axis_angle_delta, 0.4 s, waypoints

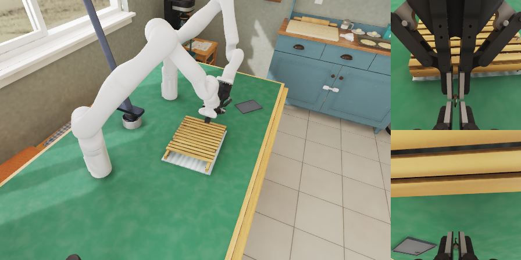R 403 205 82, 0 57 -82, -100 -1 0, 6. L 402 252 75, 0 -69 -72, -100 0 0, 8. Camera 678 -801 889, -26 69 -67, 92 40 5

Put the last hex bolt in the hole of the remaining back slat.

right position: -4.6 -12.6 3.1; rotation: -0.99 -0.07 0.10 14.6; gripper: 0.4
left position: 3.6 7.5 1.2; rotation: 0.57 0.67 0.48 26.1; gripper: 0.9
